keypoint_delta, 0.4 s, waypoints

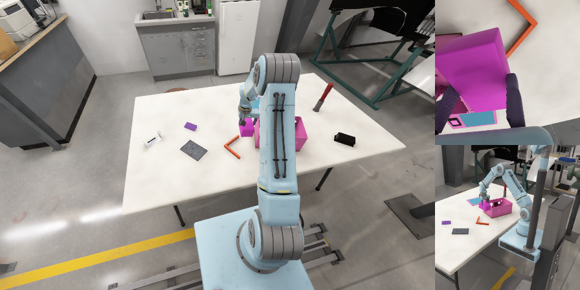R 131 614 652, -6 100 2, -100 -6 -6, 67. Base. Camera 1564, 0 78 63, 100 0 0

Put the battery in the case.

R642479552489499488509499513 B500500500
